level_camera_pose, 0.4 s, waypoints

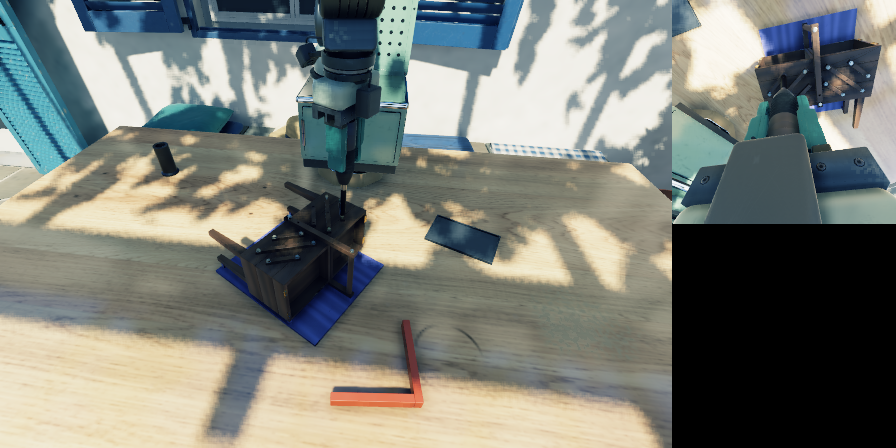R 17 254 448, 0 100 0, -60 0 -80, 32. Camera 502, 1 66 75, 100 -1 0
R504563362500600500440500420032

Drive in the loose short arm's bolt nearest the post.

R504564362500600500439500421000
